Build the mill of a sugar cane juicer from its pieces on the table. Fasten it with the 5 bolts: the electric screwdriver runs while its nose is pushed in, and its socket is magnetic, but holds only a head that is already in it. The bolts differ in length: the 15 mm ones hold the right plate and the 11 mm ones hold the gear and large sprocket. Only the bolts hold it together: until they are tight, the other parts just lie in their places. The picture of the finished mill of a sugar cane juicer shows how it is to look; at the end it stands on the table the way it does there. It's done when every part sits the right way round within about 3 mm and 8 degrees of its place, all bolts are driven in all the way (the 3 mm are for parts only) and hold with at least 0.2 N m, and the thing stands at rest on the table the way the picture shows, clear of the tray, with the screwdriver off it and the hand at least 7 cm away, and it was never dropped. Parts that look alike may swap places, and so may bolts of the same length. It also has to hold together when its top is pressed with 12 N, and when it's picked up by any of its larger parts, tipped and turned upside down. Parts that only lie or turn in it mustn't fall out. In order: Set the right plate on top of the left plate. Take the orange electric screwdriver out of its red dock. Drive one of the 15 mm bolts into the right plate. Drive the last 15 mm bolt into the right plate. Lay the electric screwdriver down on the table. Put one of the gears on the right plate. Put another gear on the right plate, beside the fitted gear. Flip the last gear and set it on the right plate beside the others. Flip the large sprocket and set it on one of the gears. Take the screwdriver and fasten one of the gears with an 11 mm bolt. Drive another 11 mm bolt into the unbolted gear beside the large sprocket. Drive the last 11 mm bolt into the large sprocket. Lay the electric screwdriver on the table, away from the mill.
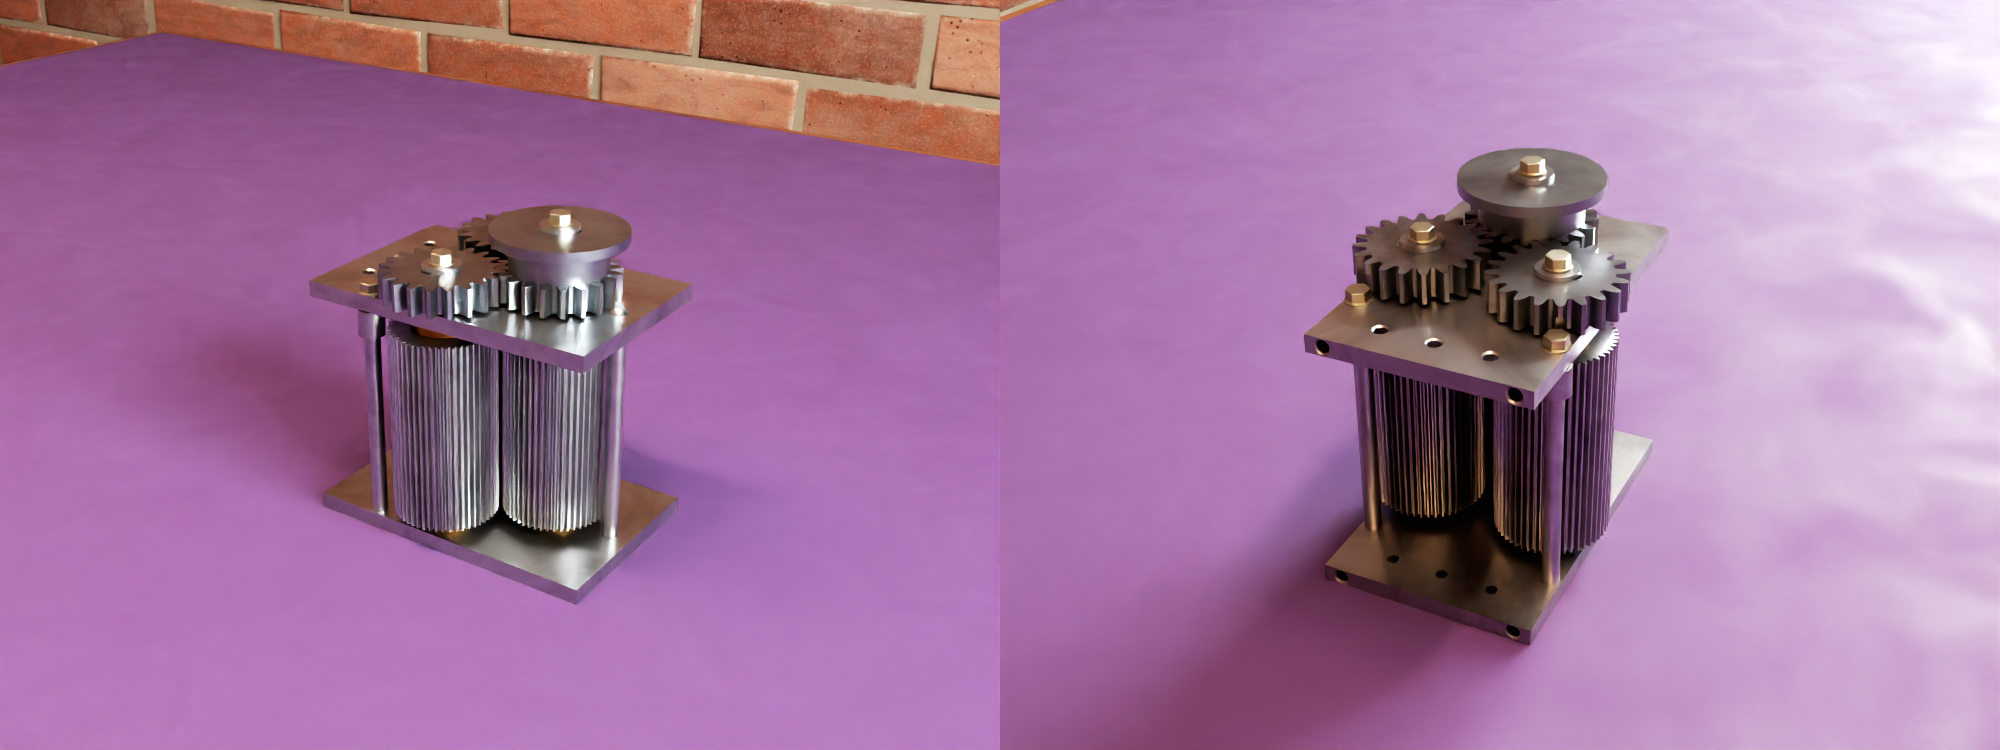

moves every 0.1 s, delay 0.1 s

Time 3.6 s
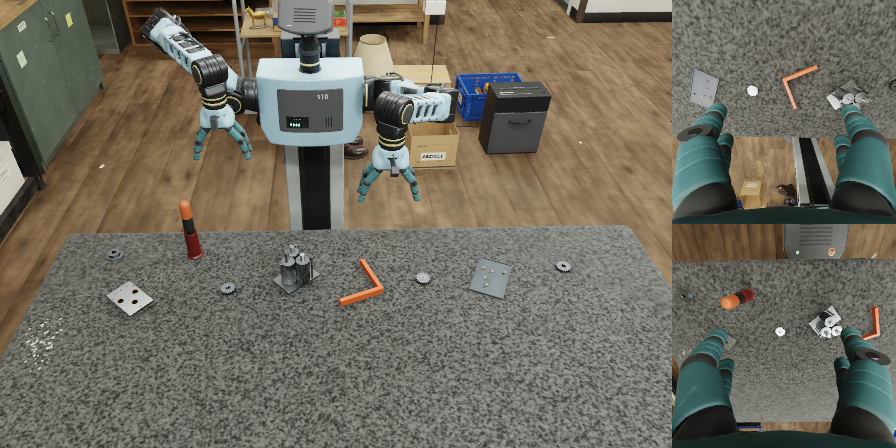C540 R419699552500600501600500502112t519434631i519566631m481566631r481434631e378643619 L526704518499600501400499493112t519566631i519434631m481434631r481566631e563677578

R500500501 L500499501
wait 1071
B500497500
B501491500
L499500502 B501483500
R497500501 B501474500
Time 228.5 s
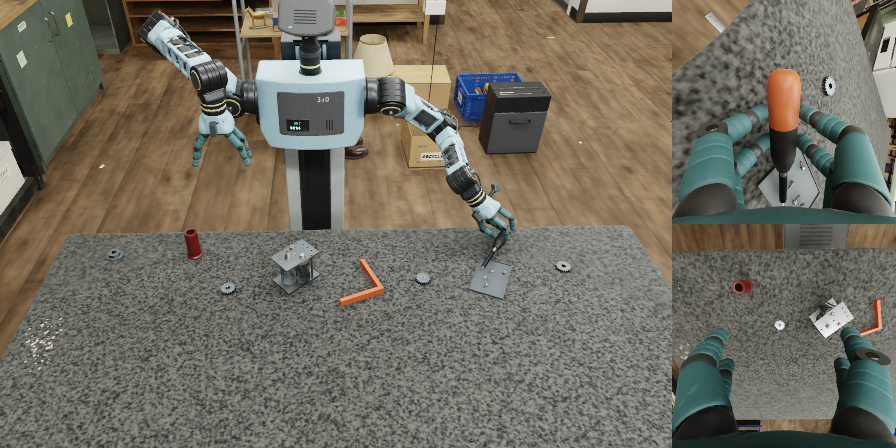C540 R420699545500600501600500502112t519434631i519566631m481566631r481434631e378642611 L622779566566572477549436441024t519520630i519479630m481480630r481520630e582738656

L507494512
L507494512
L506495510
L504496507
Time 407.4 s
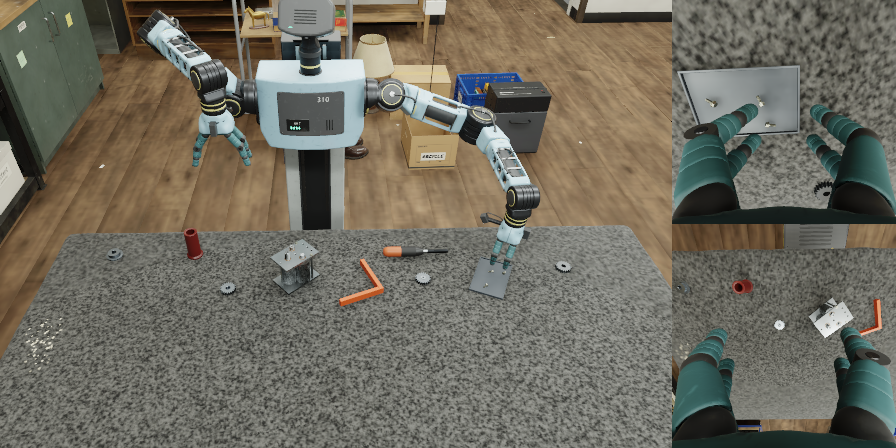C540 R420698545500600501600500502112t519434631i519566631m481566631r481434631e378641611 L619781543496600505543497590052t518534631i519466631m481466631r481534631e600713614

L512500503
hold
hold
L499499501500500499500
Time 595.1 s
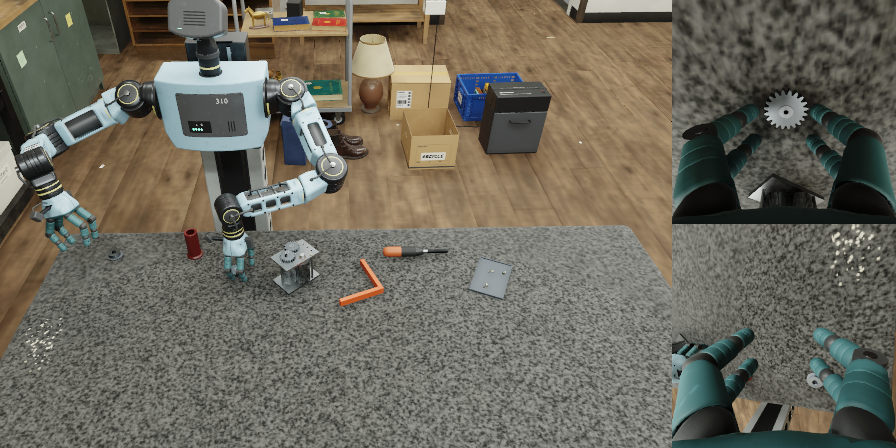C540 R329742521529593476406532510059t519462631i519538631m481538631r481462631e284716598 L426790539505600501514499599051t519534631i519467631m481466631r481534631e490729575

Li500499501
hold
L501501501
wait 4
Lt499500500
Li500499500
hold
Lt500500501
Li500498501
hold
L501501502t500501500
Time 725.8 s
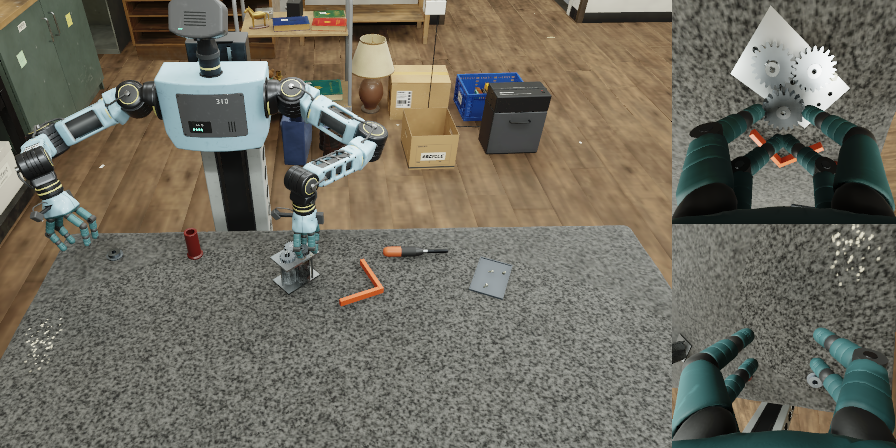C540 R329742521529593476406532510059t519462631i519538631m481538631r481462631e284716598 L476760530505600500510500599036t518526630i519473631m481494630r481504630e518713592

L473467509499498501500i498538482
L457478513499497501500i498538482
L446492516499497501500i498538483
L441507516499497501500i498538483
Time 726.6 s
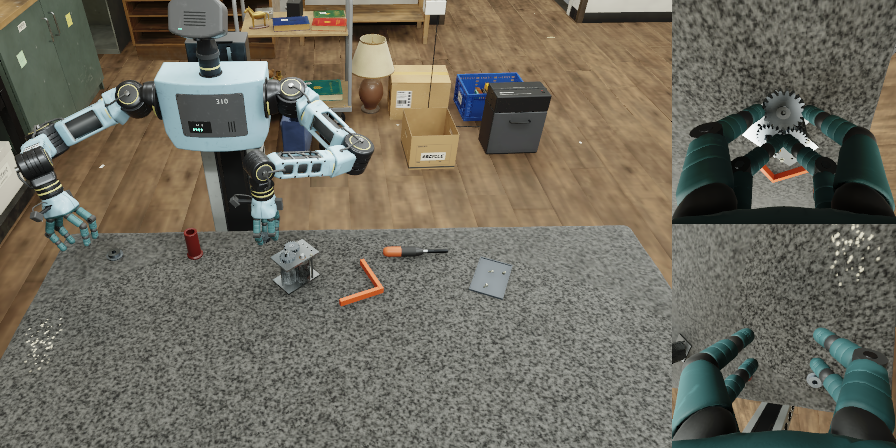C540 R329742521529593476406532510059t519462631i519538631m481538631r481462631e284716598 L447757537504600498504502600036t518526630i519473631m481494630r481504630e508717581

L453544509501497500500i498538483
L460549508501497500500i498538482
L467549507i498538482
L479545505500499500500i498538482
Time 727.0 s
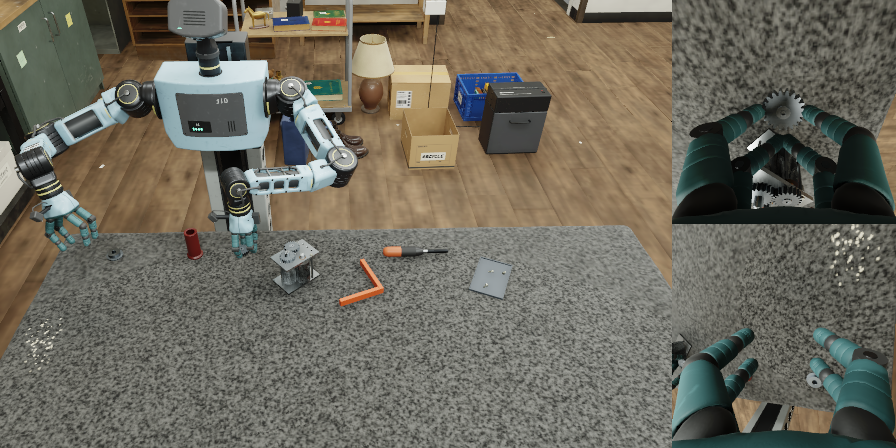C540 R329742521529593476406532510059t519462631i519538631m481538631r481462631e284715598 L431772540505600500500500600036t518525630i519473631m481494630r481504630e497724576

L488539504i498538482
L496530502i498538482
L500522501i498538482
L501515500i498538482
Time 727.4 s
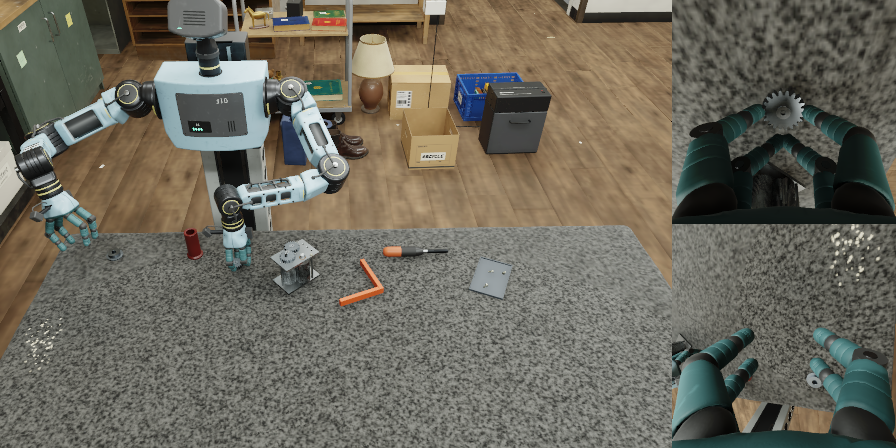C540 R329742521529593476406532510059t519462631i519538631m481538631r481462631e284715598 L426785541505600500500500600036t518525630i519473631m481494630r481504630e491730576

L501510500i498538482
L500506501i498538482
Lt501476491i498538482
Li498538482
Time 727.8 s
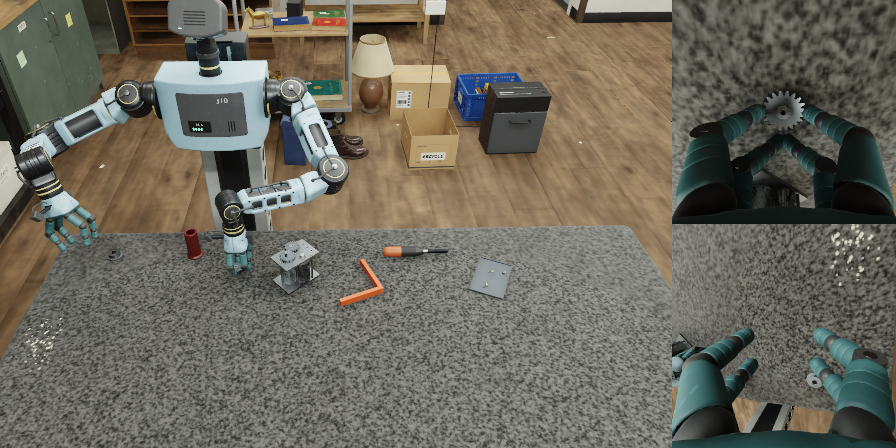C540 R329742521529593476406532510059t519462631i519538631m481538631r481462631e284715598 L426788541505600500500500600036t518525630i519473631m481494630r481504630e491731577

Li498538482
Li498538482
Li498538482
L501499501500499500500i498538482
Li498538482
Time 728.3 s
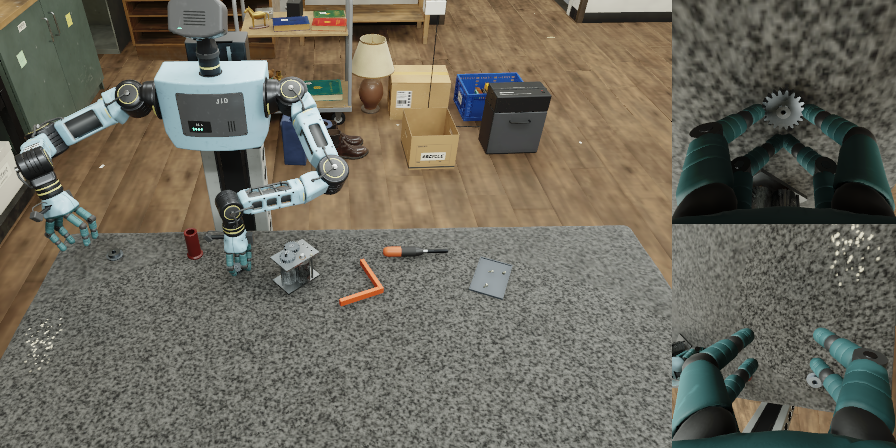C540 R329742521529593476406532510059t519462631i519538631m481538631r481462631e284715598 L426788541505600500500500600036t519525630i519473631m481494630r481504630e491731577

Li498538482
Li498538482
Li499538482
Li499538482
Li499538482
Li499538482
Li499538482
Li499538482
L501500501i499538482
L501501501i499538482
L501503501i499538482
L500504501i499538482
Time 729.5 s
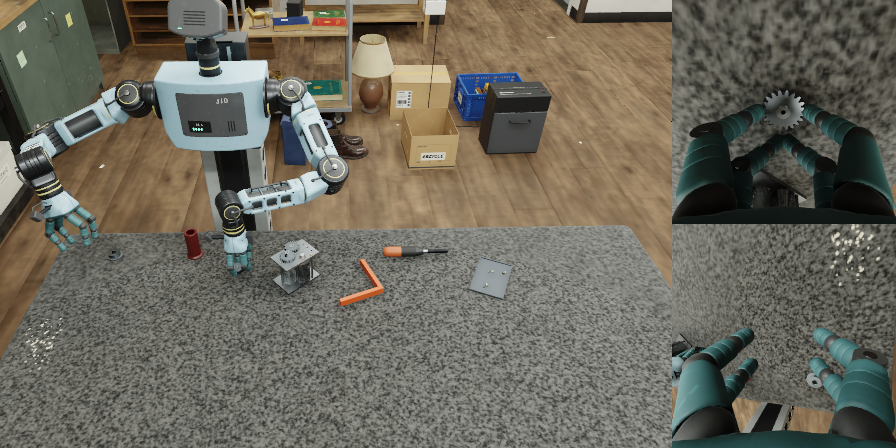C540 R329742521529593476406532510059t519462631i519538631m481538631r481462631e284715598 L426788541505600500499500600036t519525630i519473631m481494630r481504630e491732577

L500504501i499538482
Lt499476491
L501501500
hold
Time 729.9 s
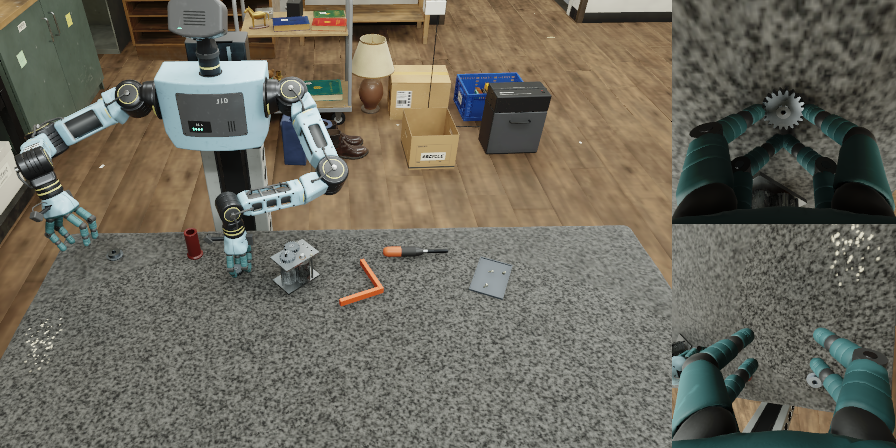C540 R329742521529593476406532510059t519462631i519538631m481538631r481462631e284715598 L426790541505600500499500600036t519525630i519473631m481494630r481504630e491732577

hold
L501500501
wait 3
Lt500484495i500526491m500523486r500476485
Lt500496499i500506498m500506497r500494497
Lt500502500i500498500m500498500r500502500
Lt500504500i500497500m500497500r500504500
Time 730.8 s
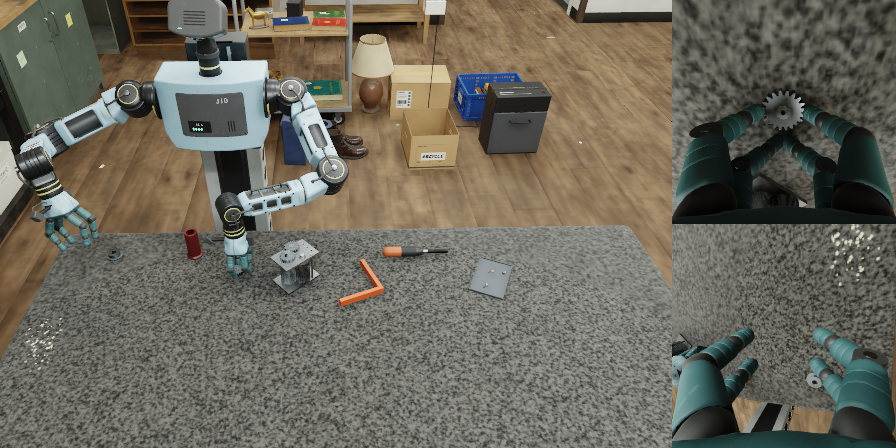C540 R329742521529593476406532510059t519462631i519538631m481538631r481462631e284715598 L426790541505600500499500600037t518526630i519472631m481494631r481504631e491732577

Lt500507500i500494500m500492500r500508500
Lt500511501i500490500m500478500r500523500
Lt500506501i500492500r500522500
Lt500500501i500499500m500484500r500517500
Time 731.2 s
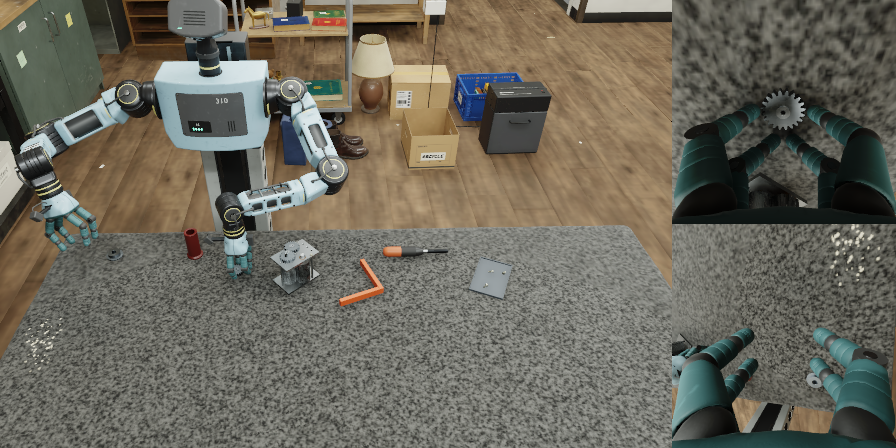C540 R329742521529593476406532510059t519462631i519538631m481538631r481462631e284715598 L426790541505600500499500600051t518533630i519466631m481485631r481513631e491732577

Lt500495500i500505500
Li500506500r500504500
L500499501t501498500i500503500m500497500r500504500
L500497501r500503500
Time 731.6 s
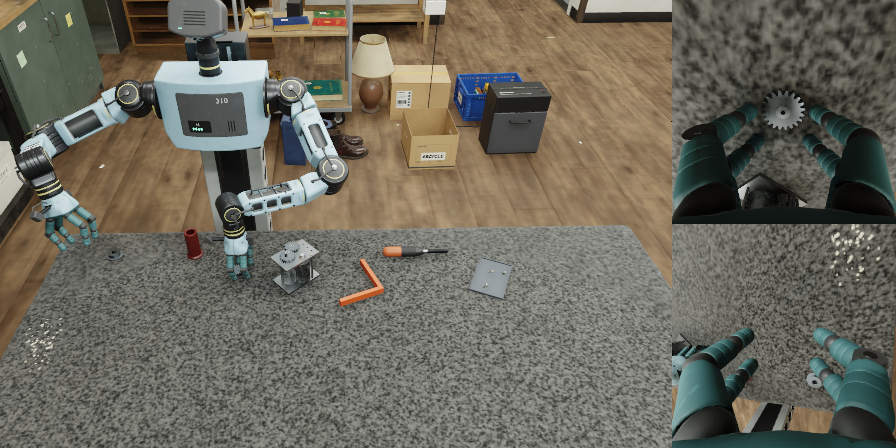C540 R329742521529593476406532510059t519462631i519538631m481538631r481462631e284715598 L426790541505600500499500600050t518532631i519466631m481470631r481530631e491732577

L499494501t500502500i500499500m500497500r500503500
L499489501t500502500
L499487501m500498500
L500488501r500501500e501494495
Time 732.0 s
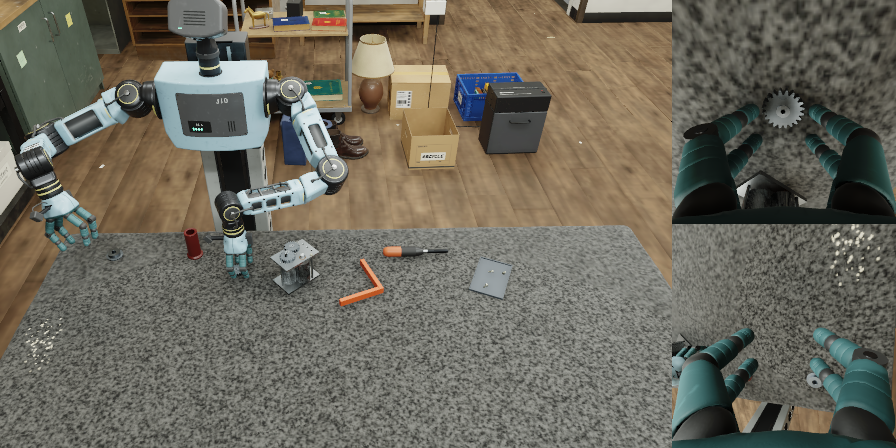C540 R329742521529593476406532510059t519462631i519538631m481538631r481462631e284715598 L426789541505600500499500600050t519533631i519467631m481467631r481533631e490732577

L501491501
hold
L501497501
hold
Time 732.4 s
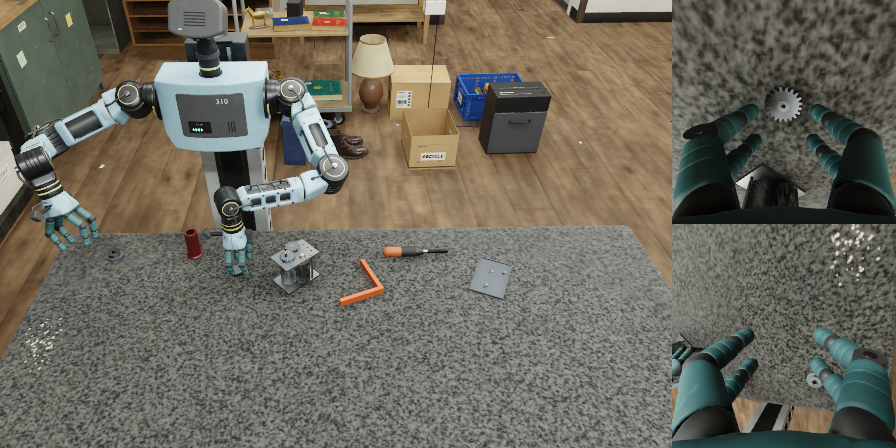C540 R329742521529593476406532510059t519462631i519538631m481538631r481462631e284716598 L426785541505600500499500600051t519534631i519467631m481466631r481534631e491730576

hold
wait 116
L501500500500501500500
L501500500500503500500
L501500499500506500500
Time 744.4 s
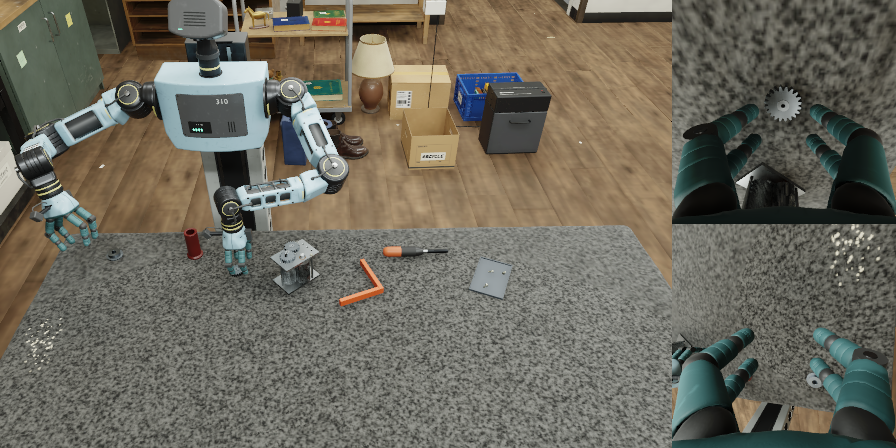C540 R329742521529593476406532510059t519462631i519538631m481538631r481462631e284716598 L426785541505600500500500600051t519534631i519467631m481466631r481534631e491730575

L501501499500509500500
L501501498500513500500
L501502497500516500500
L501501497500517500500
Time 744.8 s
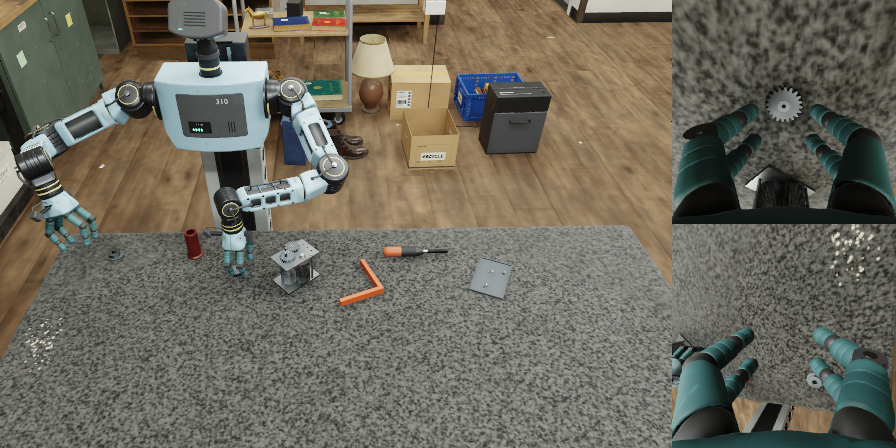C540 R329742521529593476406532510059t519462631i519538631m481538631r481462631e284716598 L426786540505600500514500599051t519534631i519467631m481466631r481534631e491729575

L501501498500515499500
L501501499500512499500
L501501500500508500500
L502501500500505500500
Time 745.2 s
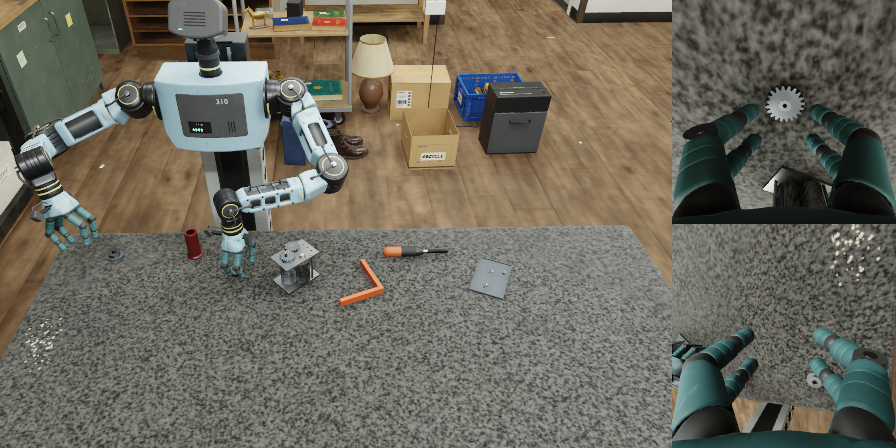C540 R329742521529593476406532510059t519462631i519538631m481538631r481462631e284716598 L426786539506600499528499596051t519534631i519467631m481466631r481534631e491729575

hold
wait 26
L500500501
L500501501
L500504501
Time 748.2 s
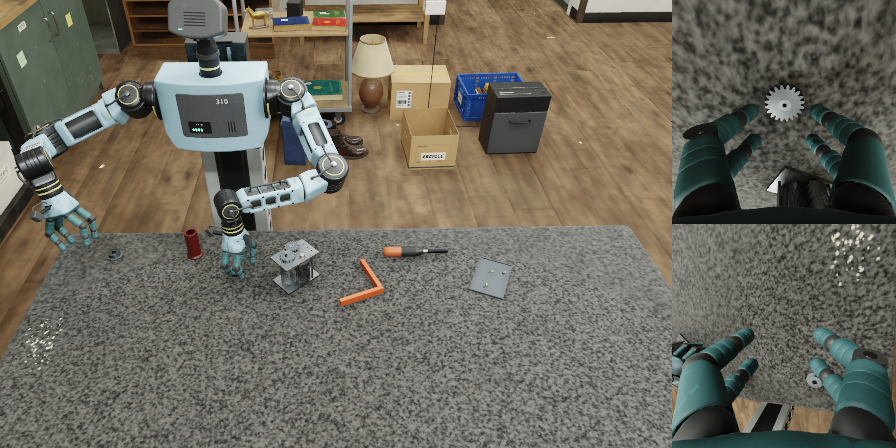C540 R329742521529593476406532510059t519462631i519538631m481538631r481462631e284716598 L426787539506600499531499595051t519534631i519467631m481466631r481534631e491729575

L501506502
L501507502
L501508502
L500507501
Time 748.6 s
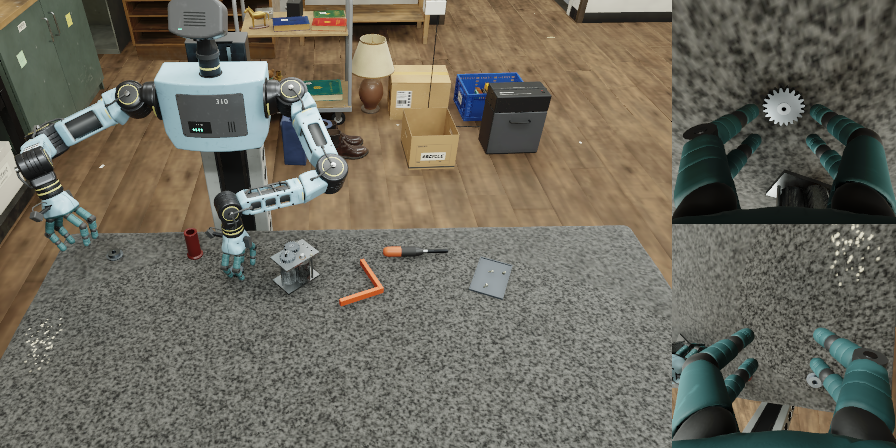C540 R329742521529593476406532510059t519462631i519538631m481538631r481462631e284716598 L426789539506600499531499595051t519534631i519467631m481466631r481534631e491730575

L500505501
L500503500
hold
hold
hold
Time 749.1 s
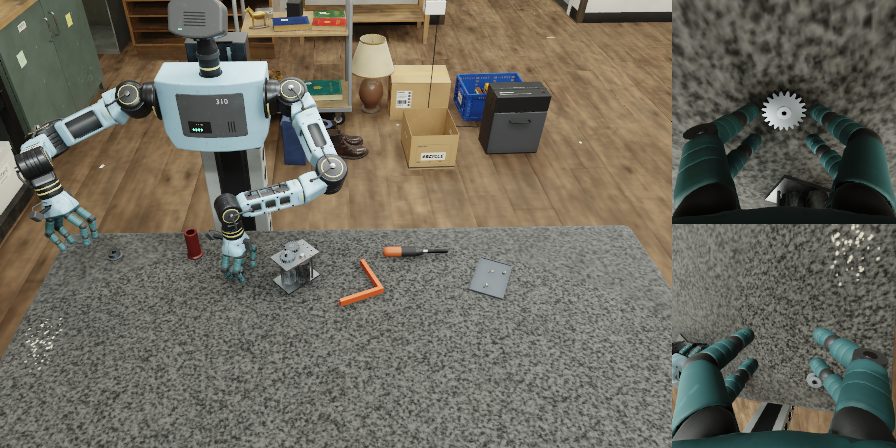C540 R329742521529593476406532510059t519462631i519538631m481538631r481462631e284716598 L426790539506600499531499595051t519534631i519467631m481466631r481534631e490730575

Li500499500
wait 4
Li500499501
hold
Li500498501
L501501501500500500500
hold
L500501501t500495500i500505500m500505500r500495500
hold
Lt500495500m500505500r500495500
Lt500495500i500505500m500505500r500495500
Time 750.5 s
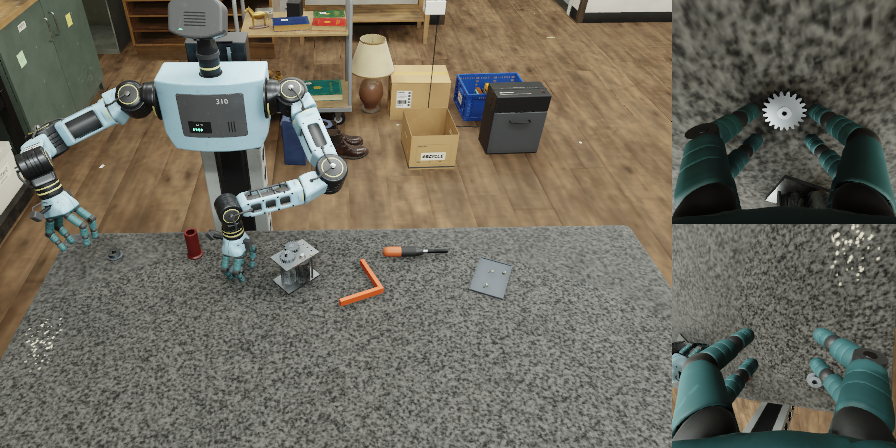C540 R329742521529593476406532510059t519462631i519538631m481538631r481462631e284716598 L426790539505600499531499595048t519532631i519467631m481469631r481531631e490730575

Lt500495500i500505500m500505500r500495500
Lt500501500i500506500m500505500r500495500
Lt500501500m500505500r500495500
Lt500502500i500506500m500505500r500495500
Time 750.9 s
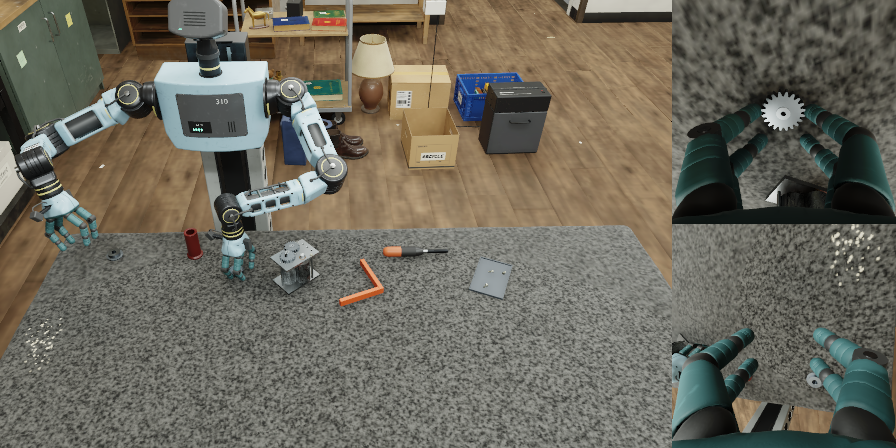C540 R329742521529593476406532510059t519462631i519538631m481538631r481462631e284716598 L425790539505600499531499595043t519528631i519470632m481474631r481526631e490730575

Lm500505500r500495500
Li500506500m500505500r500495500
Lm500505500r500495500
Li500502499m500505500r500495500
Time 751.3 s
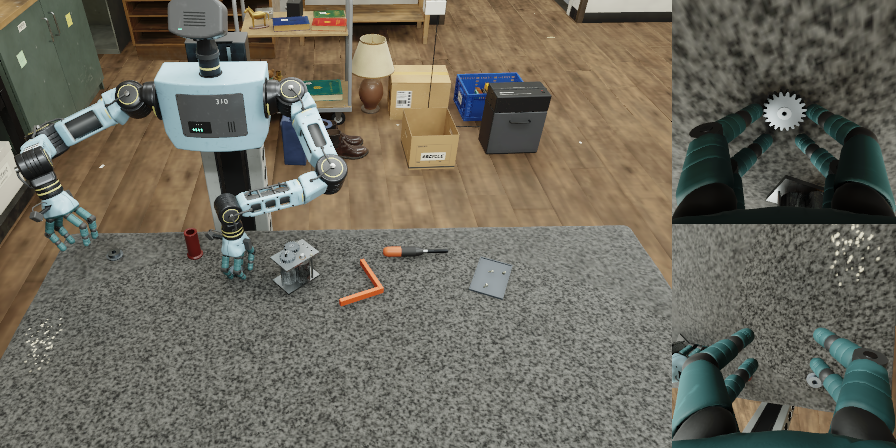C540 R329742521529593476406532510059t519462631i519538631m481538631r481462631e284716598 L425790539505600499530500595043t519530631i519471632m481480631r481520631e490730575

Lm500505500r500495500
Lm500505500r500495500
Li500501500m500505500r500495500
Lm500505500r500495500
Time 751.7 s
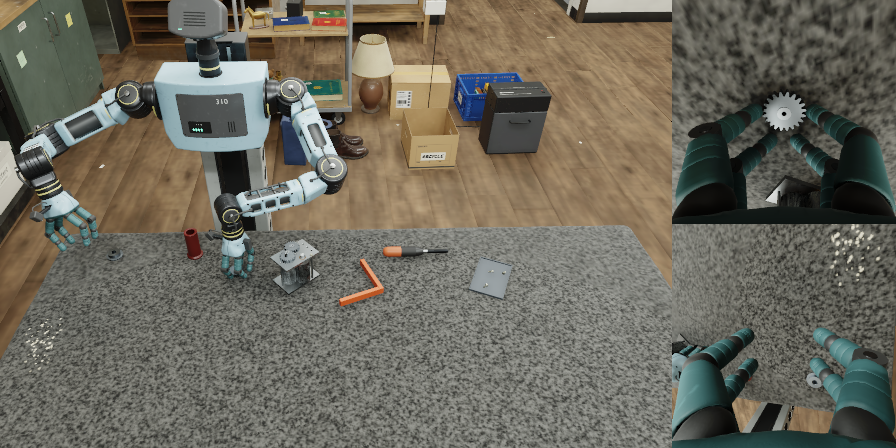C540 R329742521529593476406532510059t519462631i519538631m481538631r481462631e284716598 L425790539505600499530499595043t519530631i519471631m481486631r481514631e490730575

Lm500505500r500495500
Lm500505500r500495500
Li500501500m500505500r500495500
Lm500505500r500495500
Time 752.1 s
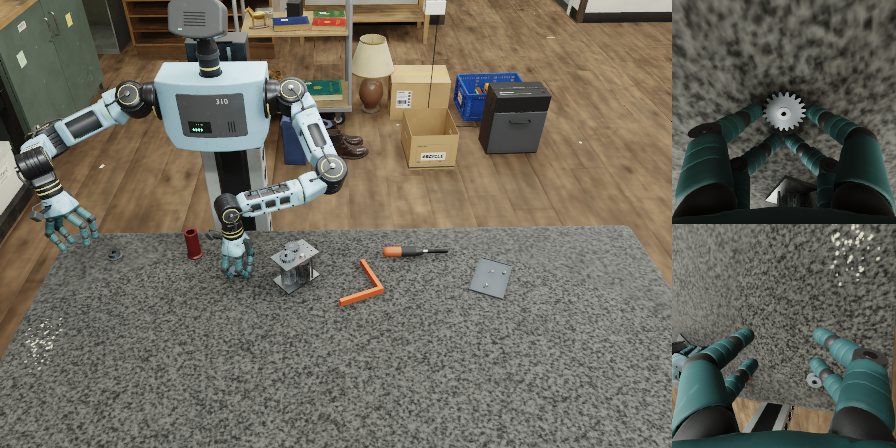C540 R329742521529593476406532510059t519462631i519538631m481538631r481462631e284716598 L425790539505600499530499595043t519530631i519470631m481491631r481509631e490730575

Lt500490498i500515497m500512494r500487494
Lt500481494i500529490m500524484r500475484
Lt500474490i500539482m500533474r500467474
Lt500477491m500531476r500468475
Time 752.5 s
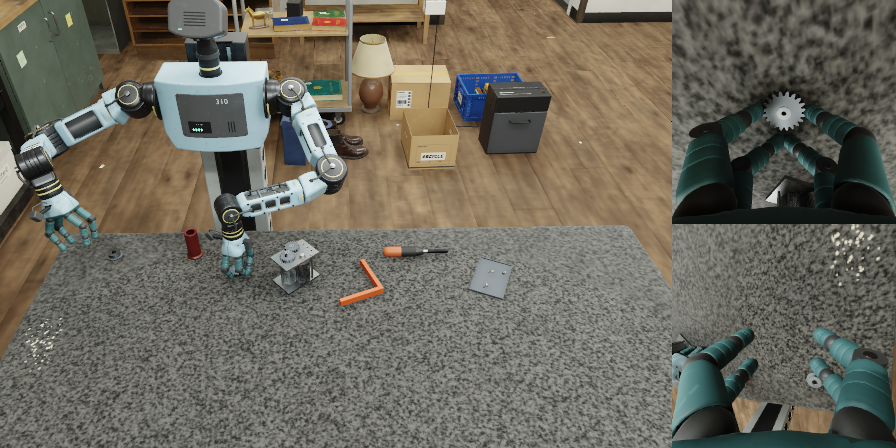C540 R329742521529593476406532510059t519462631i519538631m481538631r481462631e284716598 L425790539505600499530499595038t519526630i519472631m481495630r481505631e490730575

Lt500477492i500539482m500532476r500467475
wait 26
Li500539481
hold
hold
hold
hold
hold
hold
hold
hold
hold
hold
hold
hold
hold
hold
Lt500478493
hold
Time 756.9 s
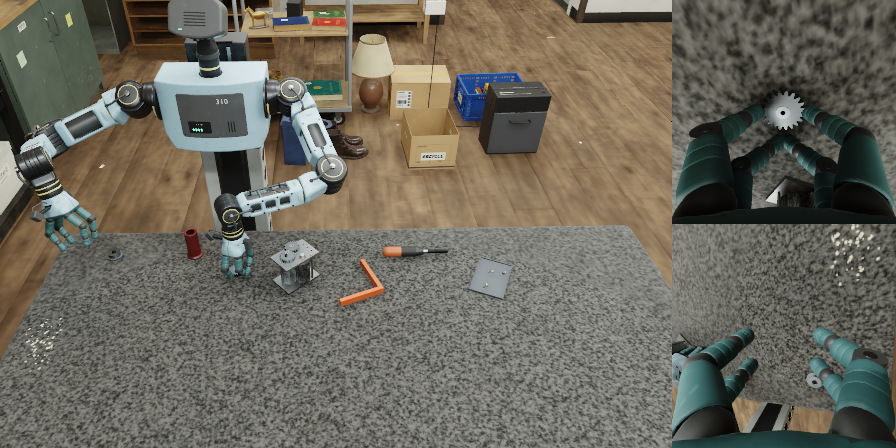C540 R329742521529593476406532510059t519462631i519538631m481538631r481462631e284716598 L425790539505600499530500595036t519525629i519473631m481495630r481504630e490730575

hold
hold
Lt500477492
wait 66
L501499501
L501496501
L501491501
L501484501
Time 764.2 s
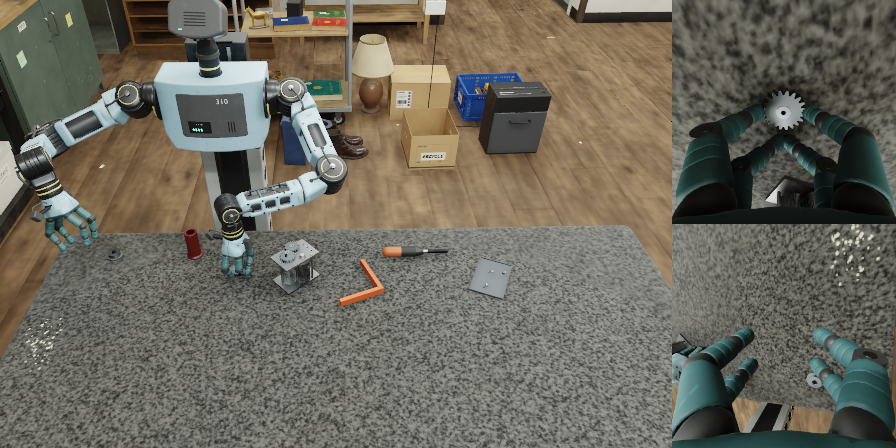C540 R329742521529593476406532510059t519462631i519538631m481538631r481462631e284716598 L426790539506600499531499595036t519525630i519473630m481495630r481504630e490730575

L502475500
L503468499
L509460496500499500500
L517454493500497500500e512479496
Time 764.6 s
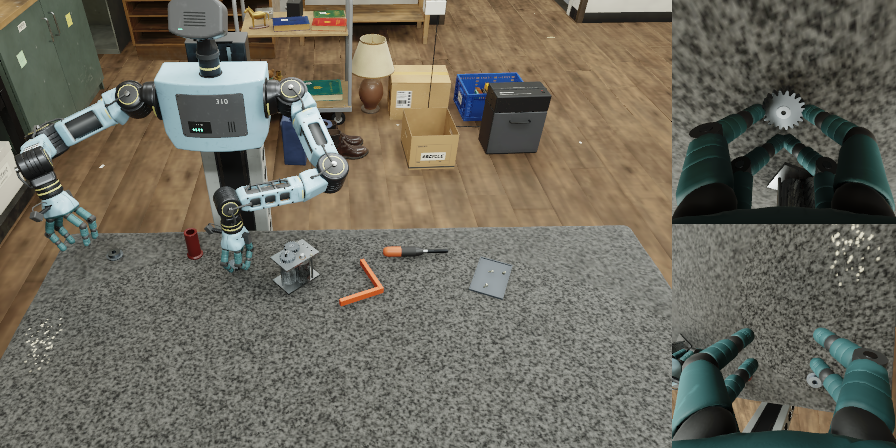C540 R329742521529593476406532510059t519462631i519538631m481538631r481462631e284716598 L426783539506600499531499595036t519525630i519473630m481495630r481504630e491728574

L528452491500496500500
L537452489500495500500
L543456489500495500500
L548460488499494499500
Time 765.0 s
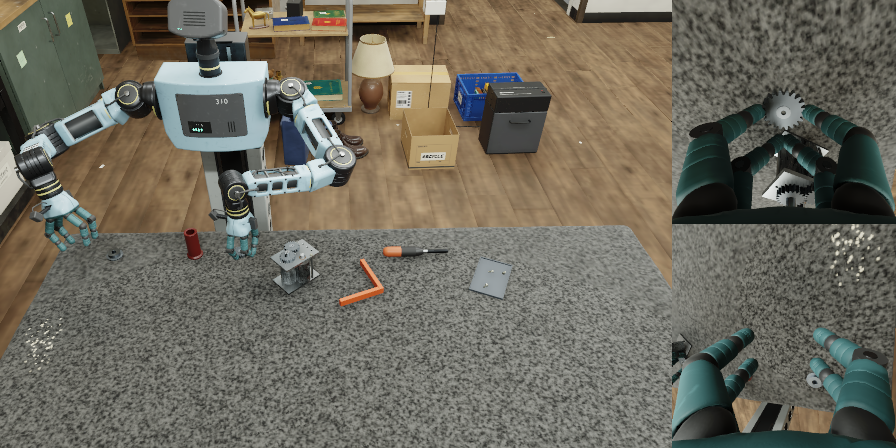C540 R329742521529593476406532510059t519462631i519538631m481538631r481462631e284716598 L433768536505600499527500596036t519525630i519473630m481495630r481504630e497721574

L552465489499494499500
L555470491499493499500
L558477493500493500500
L559483495499493500500
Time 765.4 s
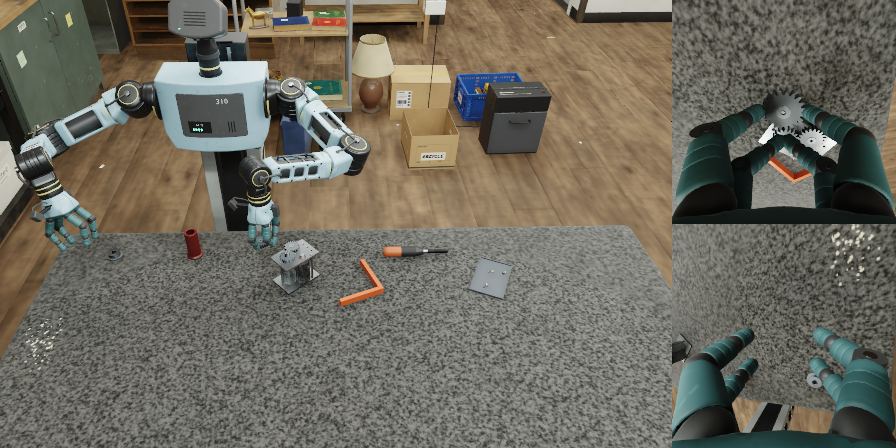C540 R329742521529593476406532510059t519462631i519538631m481538631r481462631e284716598 L450755532506600498520501598036t519525630i519473630m481495630r481504630e507715579

L557494497499493500500
L553504500499494499500
L541514502
L527520501500497499500
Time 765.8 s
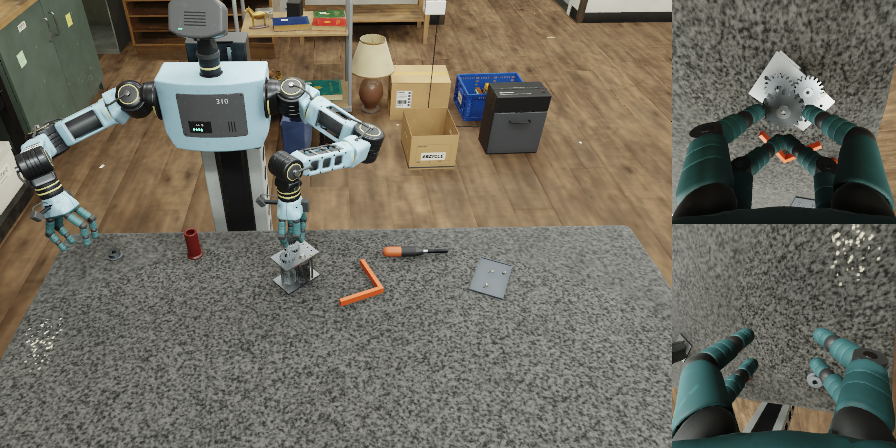C540 R329742521529593476406532510059t519462631i519538631m481538631r481462631e284716598 L469752530505600497512502599036t519525630i519474630m481495630r481504630e516711589

L513521501
L505518500
L502513500
L501509501
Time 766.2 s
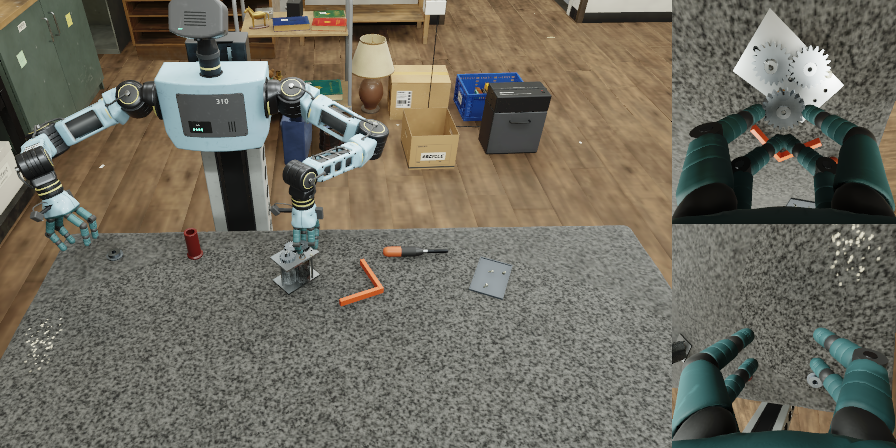C540 R329742521529593476406532510059t519462631i519538631m481538631r481462631e284716598 L476759530506600498510502599036t519525630i519474630m481495630r481504630e519712593

L500506501
hold
hold
hold
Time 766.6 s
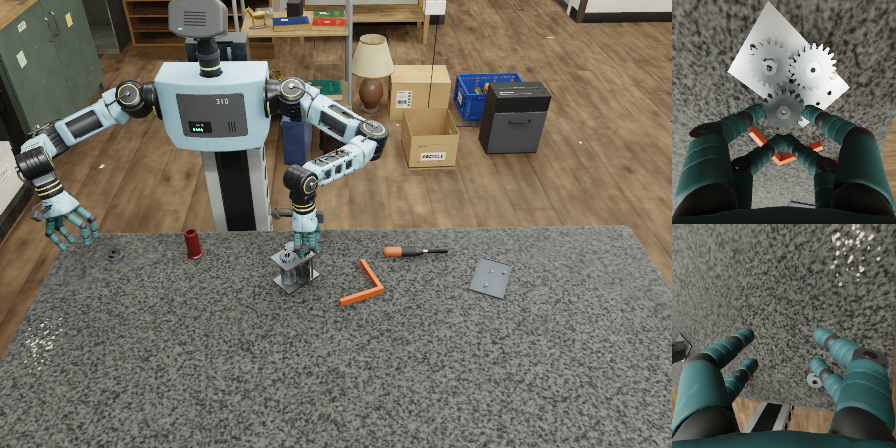C540 R329742521529593476406532510059t519462631i519538631m481538631r481462631e284716598 L477762530506600498510502599036t519525630i519474630m481495630r481504630e519713593

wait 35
Li500539480
hold
hold
hold
hold
hold
hold
hold
hold
hold
hold
hold
L501500501
L502501501
L503503501
L502504501
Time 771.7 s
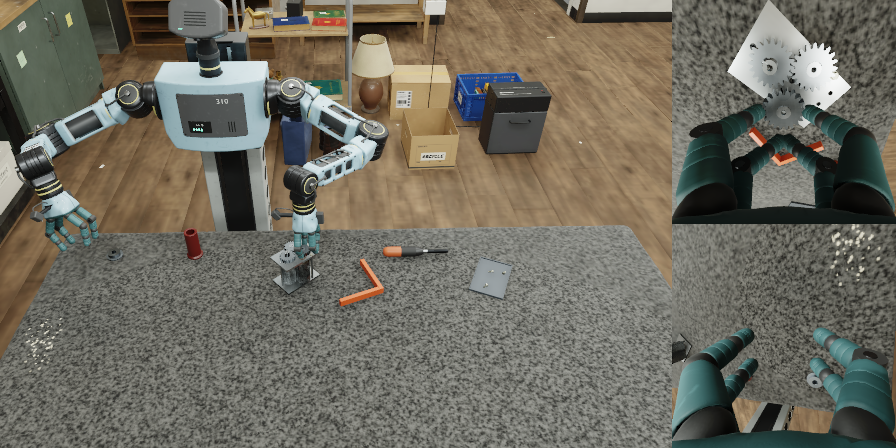C540 R329742521529593476406532510059t519462631i519538631m481538631r481462631e284716598 L477762530506600498510502599036t519526630i519474630m481495630r481504630e519713593

L502504501
hold
L501501501
hold
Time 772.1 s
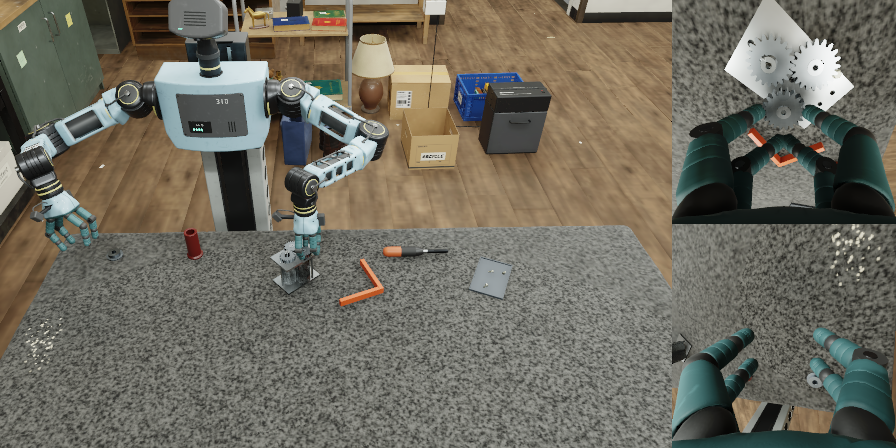C540 R329742521529593476406532510059t519462631i519538631m481538631r481462631e284716598 L477763530506600498510502599036t519526630i519474630m481495630r481504630e519713594

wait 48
L500499501500500499500
L499498501500500496500e497497494
L498498500500500494500
L498498500500500493500
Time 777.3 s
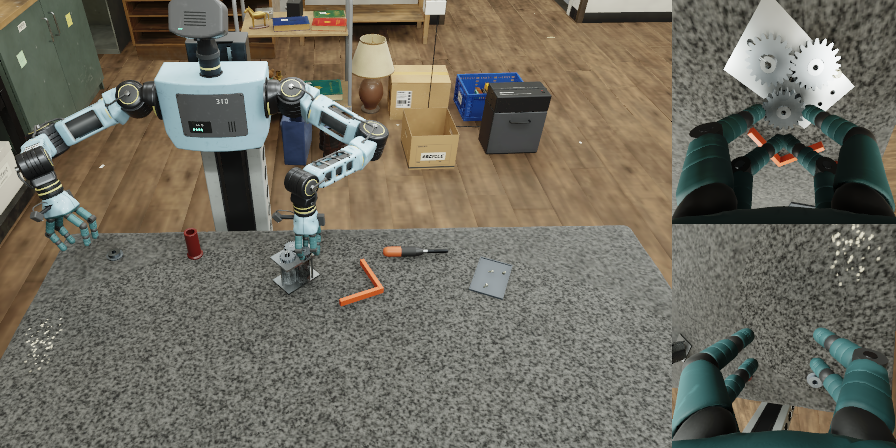C540 R329742521529593476406532510059t519462631i519538631m481538631r481462631e284716598 L477763530508600498510501599036t519526630i519474630m481495630r481504630e519713593

L498500500501500495500
hold
L499500500500501499500
L499500501500501501500
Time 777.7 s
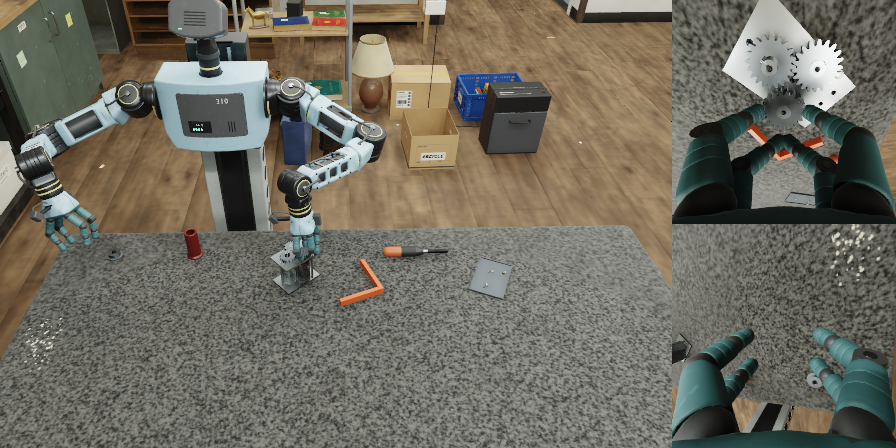C540 R329742521529593476406532510059t519462631i519538631m481538631r481462631e284716598 L477763530514599499510500600036t519526630i519474630m481495630r481504630e517713591

L499500501499501502500
L499501501499500504500
L500502501499500505500
L501502501499500505500
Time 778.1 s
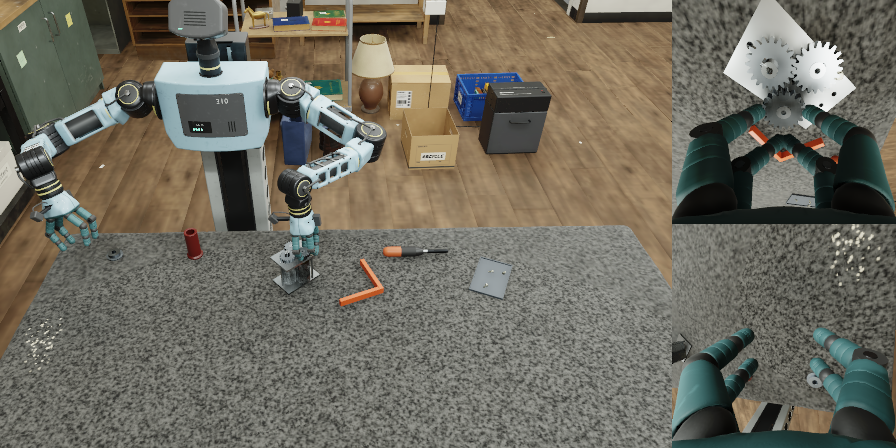C540 R329742521529593476406532510059t519462631i519538631m481538631r481462631e284716598 L476764530512599498511501599036t519526630i519474630m481495630r481504630e518713592

L501502501500500504500
L501503501
L501504501500500501500
L501504501
